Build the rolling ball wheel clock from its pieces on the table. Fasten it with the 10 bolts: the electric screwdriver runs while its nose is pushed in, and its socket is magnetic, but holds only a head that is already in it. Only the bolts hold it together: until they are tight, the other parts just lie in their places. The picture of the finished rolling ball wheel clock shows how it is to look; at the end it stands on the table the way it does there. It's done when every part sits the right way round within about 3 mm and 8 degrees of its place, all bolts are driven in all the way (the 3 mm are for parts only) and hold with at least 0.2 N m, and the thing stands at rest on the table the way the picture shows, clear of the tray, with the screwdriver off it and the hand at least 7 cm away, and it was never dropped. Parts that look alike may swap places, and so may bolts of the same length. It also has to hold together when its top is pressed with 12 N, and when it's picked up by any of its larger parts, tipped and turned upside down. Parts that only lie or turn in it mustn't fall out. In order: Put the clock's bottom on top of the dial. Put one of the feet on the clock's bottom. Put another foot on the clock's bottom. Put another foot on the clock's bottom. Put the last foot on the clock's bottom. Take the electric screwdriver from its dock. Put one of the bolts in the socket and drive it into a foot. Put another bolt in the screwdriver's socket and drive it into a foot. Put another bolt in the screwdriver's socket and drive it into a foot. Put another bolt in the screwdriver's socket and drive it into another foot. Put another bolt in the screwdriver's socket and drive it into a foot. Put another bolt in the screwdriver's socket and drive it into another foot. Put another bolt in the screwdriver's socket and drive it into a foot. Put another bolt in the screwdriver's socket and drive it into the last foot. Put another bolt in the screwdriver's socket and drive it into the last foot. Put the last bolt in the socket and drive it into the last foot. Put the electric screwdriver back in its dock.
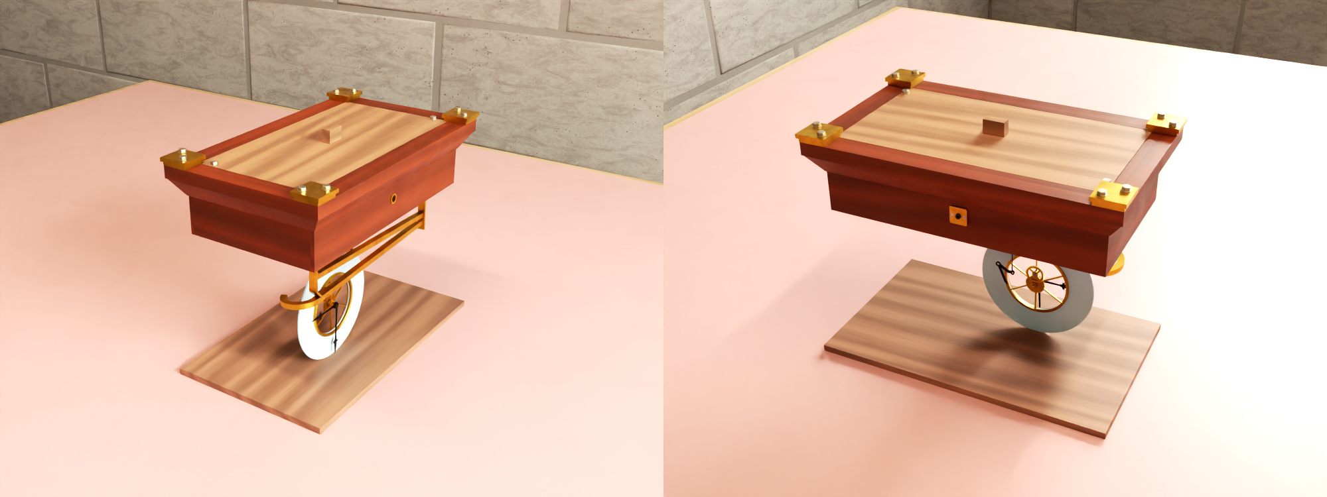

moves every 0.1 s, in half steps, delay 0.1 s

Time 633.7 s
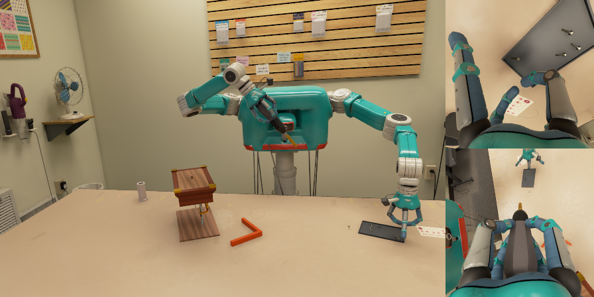C516 R542556545561579490423555468025t500481622i519500622m500519623r482500622e461544593 L649651498500600500413500549009t500511611i591500613m500489611r404500608e672578564

Rm503464473 Li502500498
Rm503464473 Li502500498
Rm503464473
Rm503464473
Rm503464473 Li504500497
Rm503464473
Rm503464473
Rm503464473 Li503500497
Rm503464473 Li503500497
Rm503464473 Li503500497
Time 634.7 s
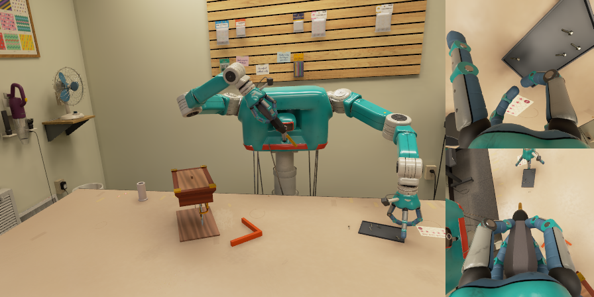C516 R542556545561579490423555468025t500481622i519500622m500519623r482500622e461544593 L649651498500600500413500549009t500511611i592500612m500489611r404500608e672578564

Rm503464473 Li502500498
Rm503464473
Rm503464473
Rm503464473 Li502500498
Rm503464473 Li502500498
Rm503464473 Li502500498
Rm503464473
Rm503464473
Rm503464473 Li504500497
Rm503464473
Rm503464473
Rm503464473 L497496501t500499499i504500496m500501499
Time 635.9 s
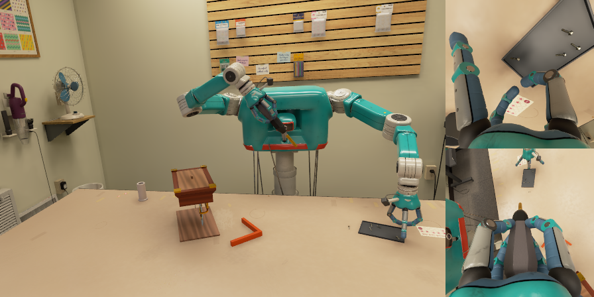C516 R542556545561579490423555468025t500481622i519500622m500519623r482500622e461544593 L649651498500600500413500549009t500511611i593500611m500489611r404500608e672578564

Rm503464473 L496494500t500498499i502500498m500502499r502500501
Rm503464473 L489496495500502500500i500500499r502500502
Rm503464473 L481500489500504500500i500500499r502500502
Rm503464473 L473510486500504500500i501500499r504500503
Rm503464473 L472522483i502500499m500501500r502500502
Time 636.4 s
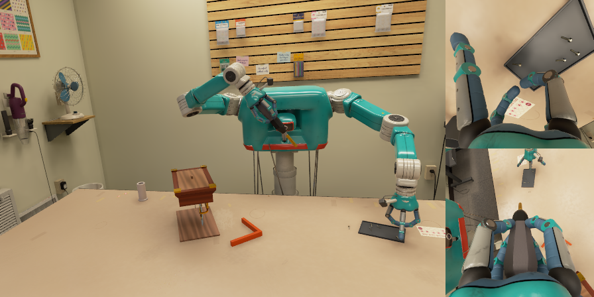C516 R542556545561579490423555468025t500481622i519500622m500519623r482500622e461544593 L645652496500600501414500551005t500509610i591500613m500491610r406500611e666579562

Rm503464473 L478528486500502500500
Rm503464473 L484524491r502500501
Rm503464473 L491518496498502499500t500499500i501500499r501500500
Rm503464473 L497510501i499500500
Rm503464473 L501504503i499500501r501500501
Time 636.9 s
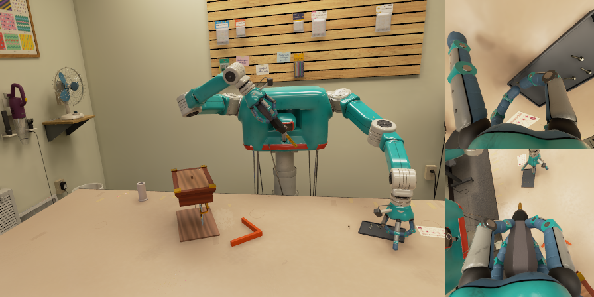C516 R542556545561579490423555468025t500481622i519500622m500519623r482500622e461544593 L641659493500600501415500552004t500509610i592500612m500492610r409500612e655582560

Rm503464473 Li498500502m500501500
Rm503464473
Rm503464473 Li499500500
Rm503464473 Lt500499500i501500499
Rm503464473
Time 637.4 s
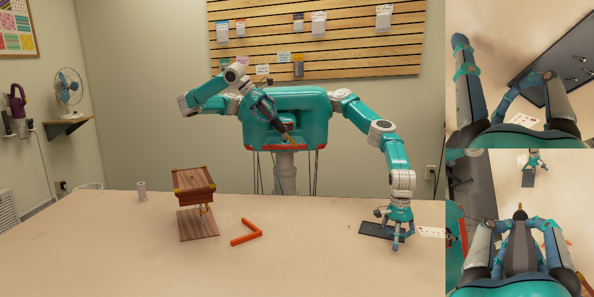C516 R542556545561579490423555468025t500481622i519500622m500519623r482500622e461544593 L642659493500600500415500552003t500508610i590500614m500492610r410500614e655583560

Rm503464473
Rm503464473 Lt500500501i506500495m500499501r494500495
Rm503464473 L499498502i507500494
Rm503464473 L499502502r494500495
Rm503464473 L498504504i503500497
Rm502464473 L500506504i503500497
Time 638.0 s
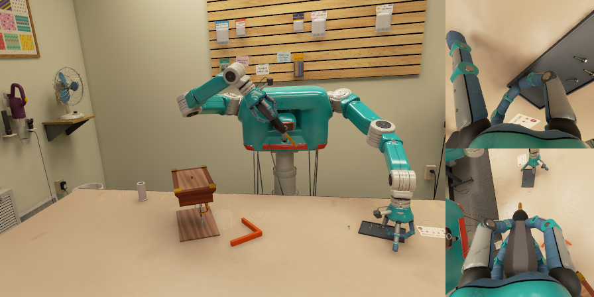C516 R542556545561579490423555468025t500481622i519500622m500519623r482500622e461544593 L641660493500600500415500552003t500508611i594500611m500492611r404500609e654583560

Rm502464473 L503506508i503500497
Rm502464473 L506502511i503500497
Rm502464473 L508494512
Rm502464473 L506486511i503500497
Rm502464473 L511472509t500503500m500497501
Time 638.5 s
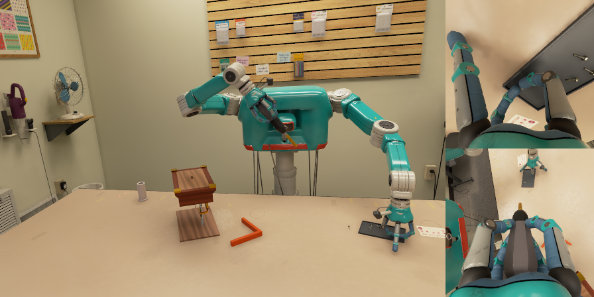C516 R542556545561579490423555468025t500481622i519500622m500519623r482500622e461544593 L643660495500600500415500552003t500508611i593500611m500492611r403500608e660583562

Rm502464473 L521456512
Rm502464473 L529452513
Rm502464473 L532460516m500499500
Rm502464473 L522472514
Rm502464473 L510486507
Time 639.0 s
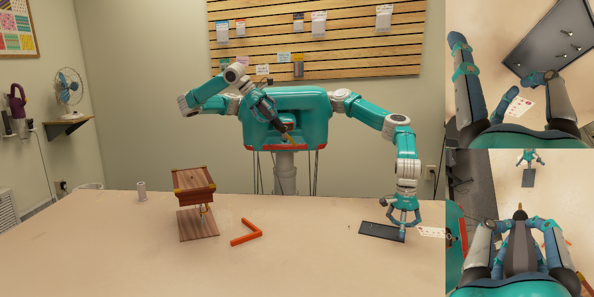C516 R542556545561579490423555468025t500481622i519500622m500519623r482500622e461544593 L649650498500600500415500552008t500511611i593500611m500489611r403500608e672578564

Rm502464473
Rm502464473
Rm502464473
Rm502464473
Rm502464473
Rm502464473
Rm502464473
Rm502464473
Rm502464473
Rm502464473
Rm502464473
Rm502464473
Rm502464473
Rm502464473
Rm502464473 L501496503
Rm502464473
Rm502464473
Rm502464473
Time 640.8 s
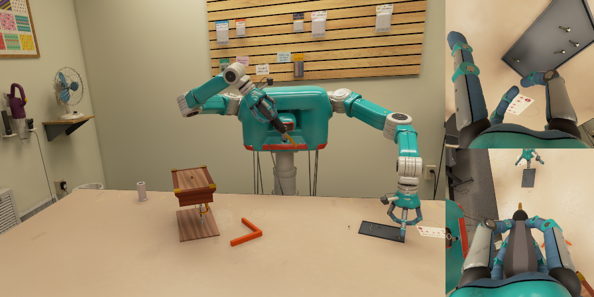C516 R542556545561579490423555468025t500481622i519500622m500519623r482500622e461544593 L650650499500600500415500552008t500511611i593500611m500489611r403500608e673577564

Rm502464473
Rm502464473
Rm502464473
Rm502464473
Rm502464473 L497498501500496500500
Rm502464473 L496502498500488500500
Rm502464473 L493506497500478500500
Rm502464473 L489508495500470500500
Rm502464473 L490510493500466500500
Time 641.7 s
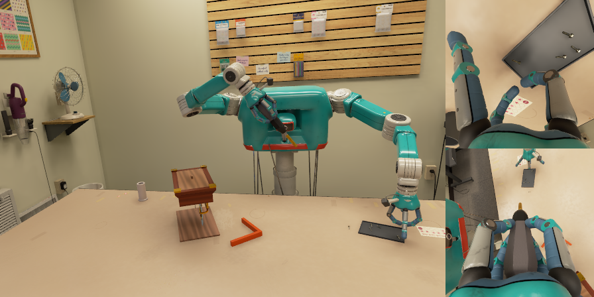C516 R542556545561579490423555468025t500481622i519500622m500519623r482500622e461544593 L648652498500600501409500541008t500511611i593500611m500489611r403500608e670579563

Rm502464473 L490510493498464499500
Rm502464473 L489510495498462499500
Rm502464473 L487512494500462500500
Rm502464473 L487510494499464502500
Rm502464473 L486510496499464502500
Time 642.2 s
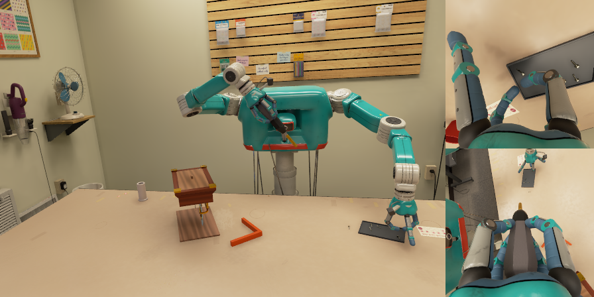C516 R542556545561579490423555468025t500481622i519500622m500519623r482500622e461544593 L645656496500600501400500507008t500511611i593500611m500489611r403500608e663581562

Rm502464473 L490512498500470500500
Rm502464473 L495516496498478499500
Rm502464473 L499516497498486499500
Rm502464473 L499514502
Rm502464473 L499510502
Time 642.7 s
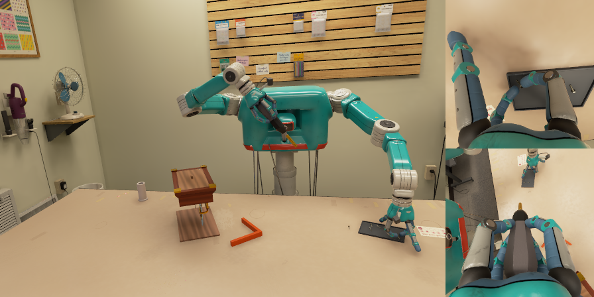C516 R542556545561579490423555468025t500481622i519500622m500519623r482500622e461544593 L643660494500600500401500485008t500511611i593500611m500489611r403500608e658584561

Rm502464473 L501508503
Rm502464473 L501504503500500500500
Rm502464473 L501504503
Rm502464473 Lt500501501m500499501
Rm502464473 Lm500498501
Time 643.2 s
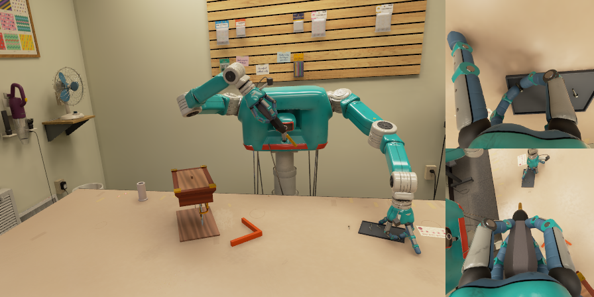C516 R542556545561579490423555468025t500481622i519500622m500519623r482500622e461544593 L643662494500600500401500485007t500510610i593500611m500490610r403500608e656584561

Rm502464473 Lt500496501m500504501
Rm502464473
Rm502464473 Lt500496501
Rm502464473 Lt500496500m500504500
Rm502464473 Lt500499499i503500497m500501499
Rm502464473 Lt500498498i502500498m500504497r502500502
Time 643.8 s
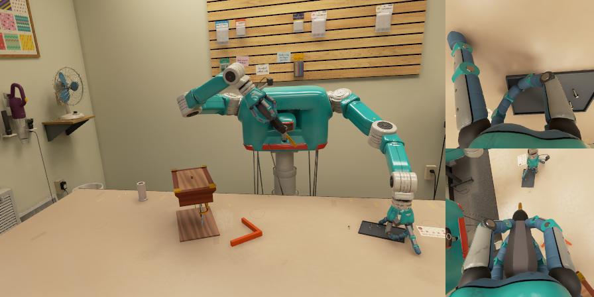C516 R542556545561579490423555468025t500481622i519500622m500519623r482500622e461545593 L643662494500600500401500485000t500505611i593500611m500494611r403500608e656584561

Rm502464473 Lt500498497i499500500m500505496r504500503
Rm502464473 Lt500497498i499500501m500505497r505500504
Rm502464473 Li499500501r505500505
Rm502464473 Lt500496497i499500501m500506496r505500504
Rm502464473 Li498500502m500507496r505500504
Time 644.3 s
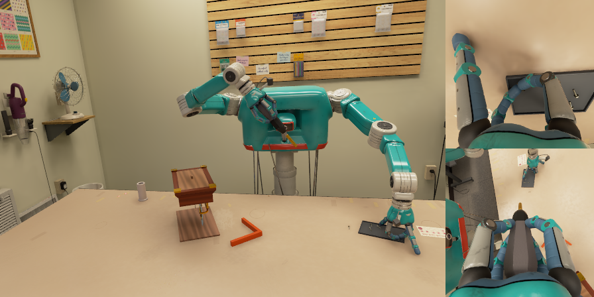C516 R542556545561579490423555468025t500481622i519500622m500519623r482500622e461544593 L643662494500600500401500485000t500505611i590500614m500494610r407500611e656584561

Rm502464473 L499500502t500497498i495500503m500504497r507500505
Rm502464473 L499496502t500499499i498500502m500502499r504500503
Rm502464473 L501490503i499500500r501500501
Rm502464473 L502486501i499500500r499500499
Rm502464473 L502482501r497500498
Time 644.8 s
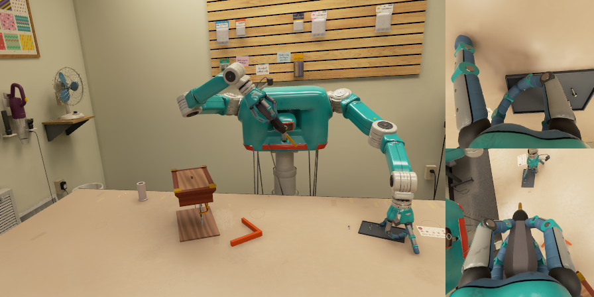C516 R542556545561579490423555468025t500481622i519500622m500519623r482500622e461544593 L643661494500600500401500485000t500506611i587500616m500494610r412500616e658584561

Rm502464473 L500476500r497500497
Rm502464473 L499480502i501500500
Rm502464473
Rm502464473 Li501500500
Rm502464473 Lr496500497
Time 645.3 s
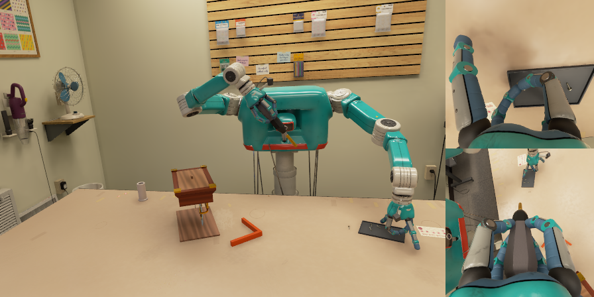C516 R542556545561579490423555468025t500481622i519500622m500519623r482500622e461544593 L643657494500600500401500485000t500506611i588500615m500494610r413500616e660582561

Rm502464473 Li502500499
Rm502464473 Li503500498
Rm502464473
Rm502464473
Rm502464473
Rm502464473
Rm502464473
Rm502464473
Rm502464473
Rm502464473
Rm502464473
Rm502464473 L501490503
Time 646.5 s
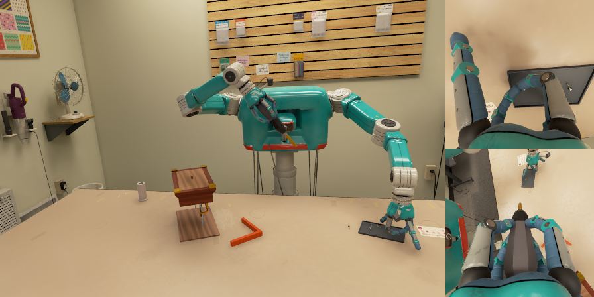C516 R542556545561579490423555468025t500481622i519500622m500519623r482500622e461544593 L643658494500600500401500485000t500506611i591500613m500494610r410500614e660582561

Rm502464473 L501482503
R501490503m502464473 L494470508502494505500
R501486503m502464473 L481462518504488511500
R501480503503502499500m502464473 L467456529507478518500
R501476503505506498500m502464473 L455454542510470526500e549500517
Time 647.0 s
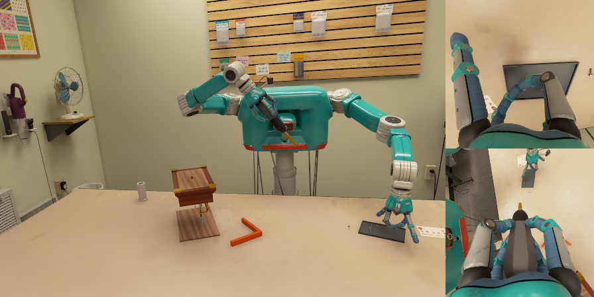C516 R542554545561579491423556469025t500481622i519500622m500519623r482500622e461543593 L639650498492600503403492475000t500506611i591500613m500494610r410500614e667579563

R504480502510514498500m502464473 L448456549514464532500
R505488502517524497500m502464473 L444458552517458536500
R505500502527536494500m502464473 L440458552521456538500
R505510502534544493500m502464473 L436458551525458537500
R507516503538548493500m502464473 L433458553530460537500
